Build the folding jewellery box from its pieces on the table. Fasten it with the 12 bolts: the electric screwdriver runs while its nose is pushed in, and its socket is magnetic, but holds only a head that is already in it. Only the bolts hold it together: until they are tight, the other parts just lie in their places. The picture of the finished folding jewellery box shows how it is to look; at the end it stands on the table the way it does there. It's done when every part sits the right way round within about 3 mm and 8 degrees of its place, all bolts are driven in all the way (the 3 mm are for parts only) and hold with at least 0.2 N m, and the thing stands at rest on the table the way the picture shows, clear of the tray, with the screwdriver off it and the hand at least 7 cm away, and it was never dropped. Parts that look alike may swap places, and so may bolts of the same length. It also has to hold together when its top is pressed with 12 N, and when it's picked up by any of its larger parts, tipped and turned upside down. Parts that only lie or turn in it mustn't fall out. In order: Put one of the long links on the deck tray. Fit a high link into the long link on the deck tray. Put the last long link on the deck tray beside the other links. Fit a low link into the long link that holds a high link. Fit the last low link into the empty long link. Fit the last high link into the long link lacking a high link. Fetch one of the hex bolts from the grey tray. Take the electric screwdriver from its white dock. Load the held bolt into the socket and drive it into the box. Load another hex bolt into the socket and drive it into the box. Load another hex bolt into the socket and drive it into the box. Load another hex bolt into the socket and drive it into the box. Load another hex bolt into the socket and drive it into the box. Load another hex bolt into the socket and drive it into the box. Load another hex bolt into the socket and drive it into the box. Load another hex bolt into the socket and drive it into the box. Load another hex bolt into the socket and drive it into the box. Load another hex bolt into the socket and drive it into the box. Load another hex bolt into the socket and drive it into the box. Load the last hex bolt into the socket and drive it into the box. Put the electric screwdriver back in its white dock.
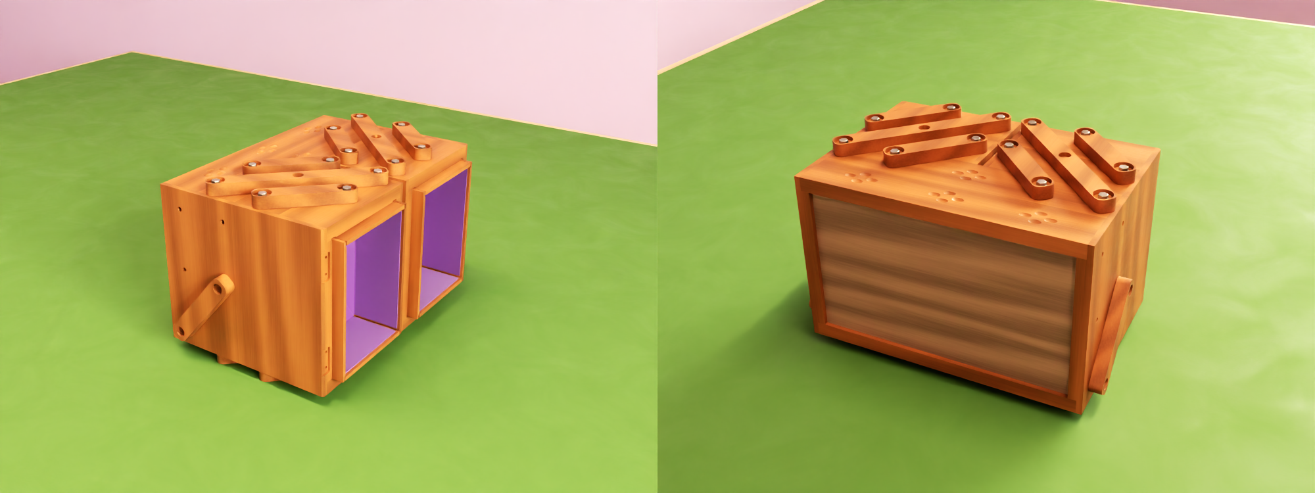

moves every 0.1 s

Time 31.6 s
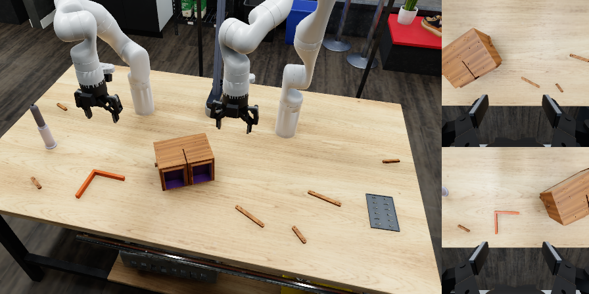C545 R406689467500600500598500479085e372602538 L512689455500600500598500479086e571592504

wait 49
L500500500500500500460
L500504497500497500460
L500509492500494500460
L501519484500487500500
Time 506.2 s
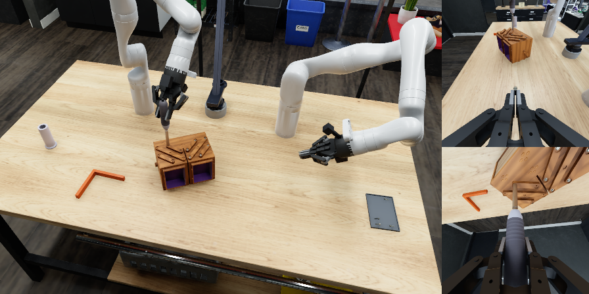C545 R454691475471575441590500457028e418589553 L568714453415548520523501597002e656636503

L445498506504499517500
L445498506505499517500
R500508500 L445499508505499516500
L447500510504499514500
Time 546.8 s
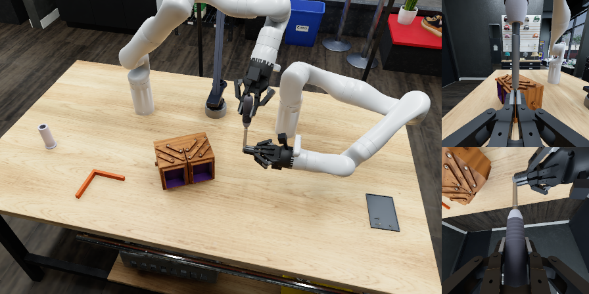C545 R522673459472575441590500456028e468616525 L524715460402497521521499598002e663686481

R498501499
R498500499
R501501499
R504501501
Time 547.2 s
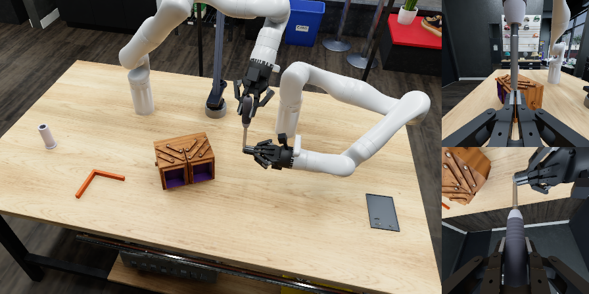C545 R522673458472576441590499456028e468616524 L524715460402497521521499598002e663686481

R502501502
R498501502
R498500499
R500501497
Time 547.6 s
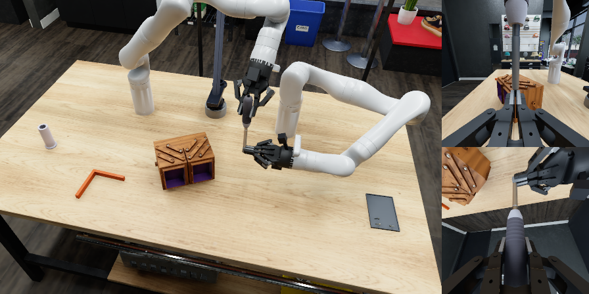C545 R522673458472576441590499457028e467616525 L524715460402497521521499598002e663686481

R501501499
R501501503
R499501502
R497501498
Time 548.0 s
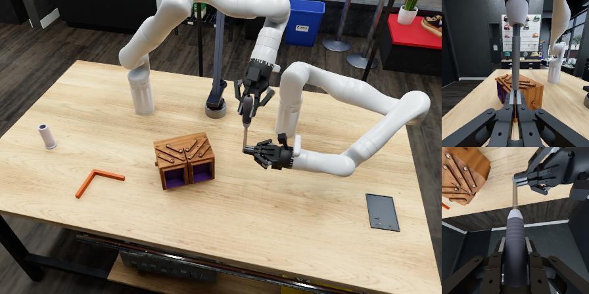C545 R522674459472575440590499457028e468616525 L524716460402497521521499598002e663686481

R499501497
R501501499
R501502501
R499503502
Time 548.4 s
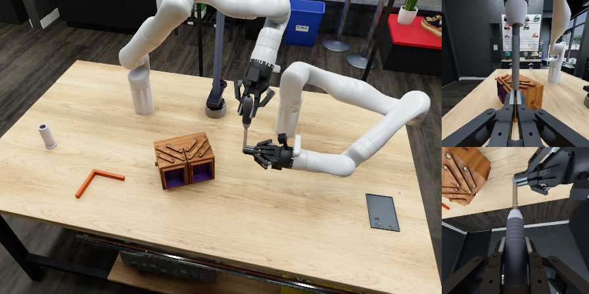C545 R522674459472576441590499456028e468616525 L524716460402497521521499598002e663686481

R499504500
R501507499
R502510498
R503511499
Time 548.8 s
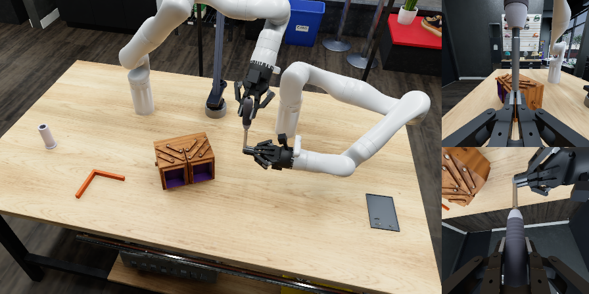C545 R522675458472576441590499457028e468617524 L524716460402497521521499598003e663686481

hold
hold
R501502500
R500498500
